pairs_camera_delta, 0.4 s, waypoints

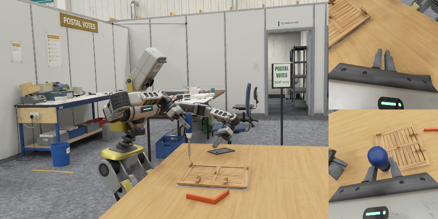R 126 84 1775, 70 70 -15, -32 13 -94, 33. L 298 212 2017, -60 72 -36, -35 17 92, 9. Base. Camera 529, -4 -99 -12

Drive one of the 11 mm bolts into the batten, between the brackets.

R: position x=+0 y=+0 z=+0 grip=-9 | L: position x=+22 y=+0 z=+65 rotation rx=+8.1 ry=+15.9 rz=-19.3 grip=+1
